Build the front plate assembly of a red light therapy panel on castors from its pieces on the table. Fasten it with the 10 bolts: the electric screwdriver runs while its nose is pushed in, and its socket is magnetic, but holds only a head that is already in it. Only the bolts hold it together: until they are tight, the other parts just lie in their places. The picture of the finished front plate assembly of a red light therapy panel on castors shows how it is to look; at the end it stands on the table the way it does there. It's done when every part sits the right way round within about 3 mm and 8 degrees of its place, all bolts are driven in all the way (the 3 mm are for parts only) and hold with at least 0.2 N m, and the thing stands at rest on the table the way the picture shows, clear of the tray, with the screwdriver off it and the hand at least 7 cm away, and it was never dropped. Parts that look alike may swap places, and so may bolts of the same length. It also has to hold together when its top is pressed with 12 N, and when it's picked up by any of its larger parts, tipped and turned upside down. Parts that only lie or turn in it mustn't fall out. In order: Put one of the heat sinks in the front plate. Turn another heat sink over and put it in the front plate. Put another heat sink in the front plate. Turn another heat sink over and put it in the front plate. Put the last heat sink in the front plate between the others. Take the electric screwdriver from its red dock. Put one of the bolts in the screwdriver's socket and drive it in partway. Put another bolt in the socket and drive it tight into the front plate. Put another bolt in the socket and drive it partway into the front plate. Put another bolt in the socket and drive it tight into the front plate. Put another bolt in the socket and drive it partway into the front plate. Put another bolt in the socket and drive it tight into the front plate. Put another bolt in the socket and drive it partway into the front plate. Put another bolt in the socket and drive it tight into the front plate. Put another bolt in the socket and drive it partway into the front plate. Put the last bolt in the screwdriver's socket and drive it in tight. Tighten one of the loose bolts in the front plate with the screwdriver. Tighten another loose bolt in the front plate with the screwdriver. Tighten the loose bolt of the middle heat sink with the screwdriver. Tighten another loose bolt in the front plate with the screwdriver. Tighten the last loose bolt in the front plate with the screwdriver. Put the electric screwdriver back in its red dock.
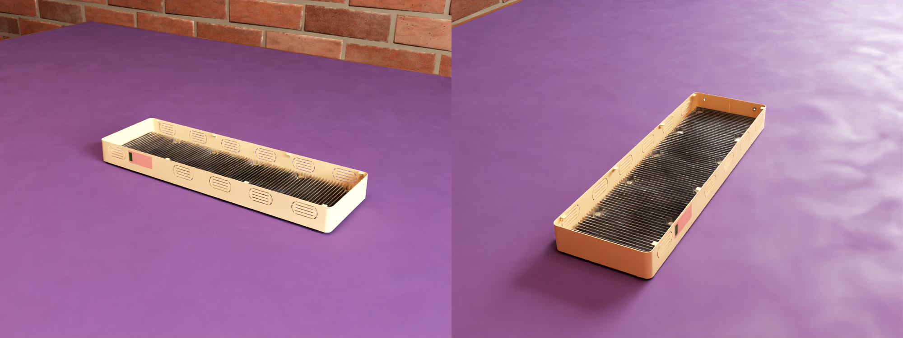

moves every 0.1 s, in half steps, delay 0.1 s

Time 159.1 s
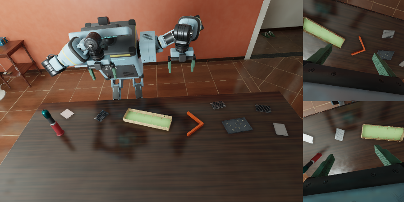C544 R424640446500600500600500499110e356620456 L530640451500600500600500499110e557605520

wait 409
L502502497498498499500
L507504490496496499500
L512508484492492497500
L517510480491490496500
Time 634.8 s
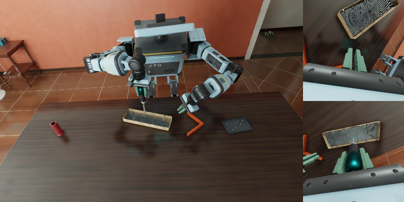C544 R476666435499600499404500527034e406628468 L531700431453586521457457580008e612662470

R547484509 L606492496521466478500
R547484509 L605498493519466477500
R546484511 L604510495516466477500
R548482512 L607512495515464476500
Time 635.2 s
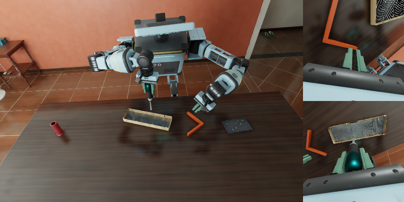C544 R486663438499600499404500527034e414625465 L554699430462590523431457558008e622656476

R548482512 L608516496515464476500
R548482512 L609518494513464478500
R547482509 L607518495513464478500
R547480509 L605518493512464476500e521488519
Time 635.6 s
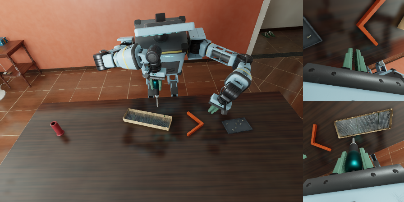C544 R497659440499600499404500527034e424622463 L578702429472593523412465531008e629655483

R546480511e542482500 L602518491510464475500
R546480511 L605516491507462476500
R549480510 L603514492506462477500
R549484510 L605518493507462476500
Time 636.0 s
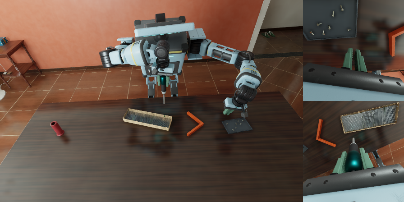C544 R507655442499600499404500527034e433618463 L601706427482595523402481502008e633652487

R548482512 L598518493506466477500
R542484510 L584518496504470481500
R537486509 L564520496503478485500
R530488506 L541520497503486490500
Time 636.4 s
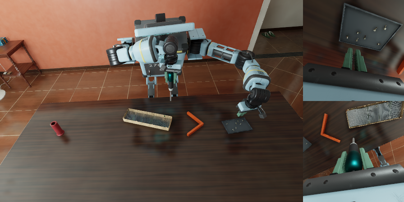C544 R517652444499600499404500527034e444616463 L621710426490597524403496477008e635653489

R519492504 L520516499502494494500
R510494503 L507510500
hold
L498502499
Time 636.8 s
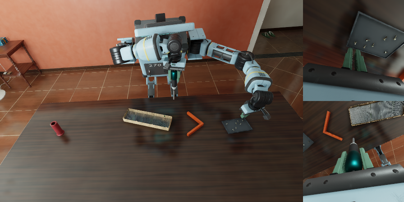C544 R521650445499600499404500526034e449615464 L626713425493597525404500473008e634654488

L498500499500498500500
L500500500
hold
hold
hold
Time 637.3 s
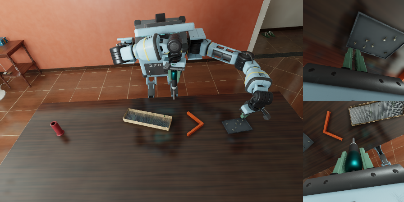C544 R521650445500600499404500527034e449614464 L626713425492597525404500472008e634654488

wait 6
L498506499
L498514499500498500500
L498518499500496500500
L500518500
L500516500
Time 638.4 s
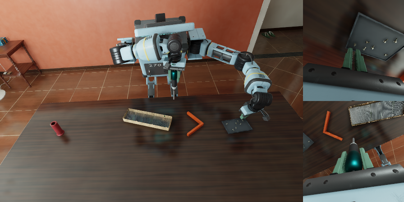C544 R521650445500600499404500527034e449615464 L625716425492596525405500470008e634655488

L500516500
L499512502
L499508502
hold
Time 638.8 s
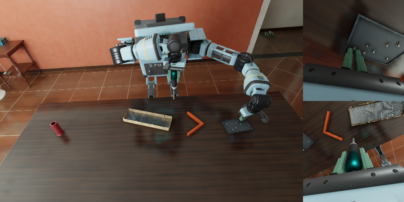C544 R521650445500600499404500527034e449615464 L625719425492596525405500470008e633656488

hold
hold
hold
L500500500
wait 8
L500500500500500500492
hold
hold
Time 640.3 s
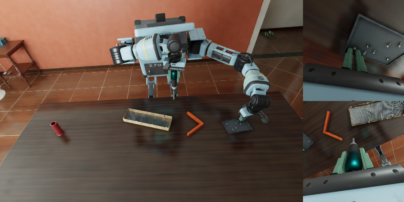C544 R521650445500600499404500527034e449615464 L625719425492597525405500470003e633656488

hold
hold
hold
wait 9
R500500500 L500494500
